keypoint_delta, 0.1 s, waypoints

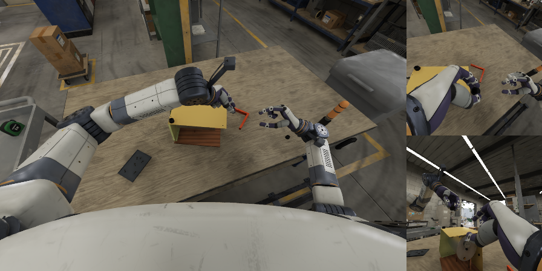R 242 468 376, -96 28 4, -22 -81 55, 19, tips 15 23 124, 15 71 125, 6 43 74, -10 41 66, -21 39 59. L 102 397 367, 66 74 -12, 8 -22 -97, 14, tips 15 -31 124, 24 -59 125, 6 -62 125, -10 -43 56, -22 -41 51. Base. Head 0 58. Camera 718, 0 85 53, 100 0 0

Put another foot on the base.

R501494501517532504510542500t500500500i500500500m500500500r500500500l500500500 L507500504477520511481512484t500492498i499502499m500506498r501500500l500500500 B500500500
